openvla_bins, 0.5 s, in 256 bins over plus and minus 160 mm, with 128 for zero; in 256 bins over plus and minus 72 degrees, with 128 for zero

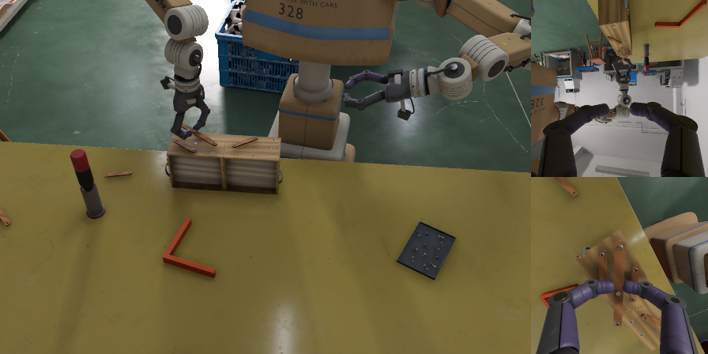R -187 -111 1351, -1 72 70, 63 -54 56, 8, tips 0 -14 129, 0 11 130. L 174 -190 1173, -92 5 38, -25 68 -69, 26, tips 0 22 130, 0 -21 131. Base. Camera 1781, 1 -71 -70

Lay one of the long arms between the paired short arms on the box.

128 129 129 128 128 128 0 128 128 128 128 128 129 128 128 128 128 128 128 53 128 128 128 128 128 128 128 128 128
